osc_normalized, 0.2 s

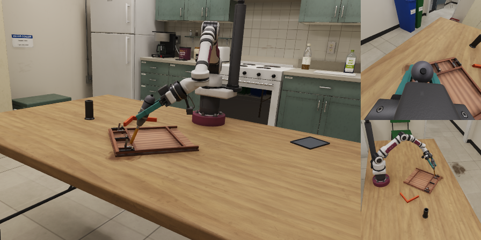R 553 11 145, 40 -71 -58, -86 -50 1, 35. Camera 1334 661 406, -82 -51 -26, -54 84 5

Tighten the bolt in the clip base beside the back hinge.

[0.108, -0.035, 0.093, 0.226, 0.131, -0.010, 0.36]
